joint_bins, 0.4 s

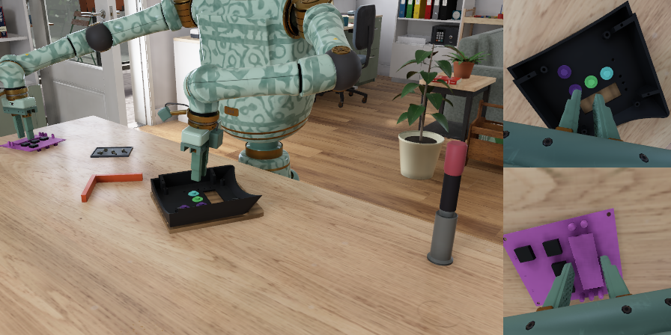R joints 76 48 -78 33 -117 90 -53, 549 -543 789, -1 7 -100, 17 -98 -7, 38. L joints 77 49 -78 96 -128 96 -52, 511 239 853, 0 -16 -99, -92 -38 6, 18. Torso joints 287. Base. Camera 1223 1035 1284, -69 -62 -37, -66 75 0

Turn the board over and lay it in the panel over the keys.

126 122 129 117 130 125 123 1 91 151 173 145 193 89 132 43 128 128 128 128
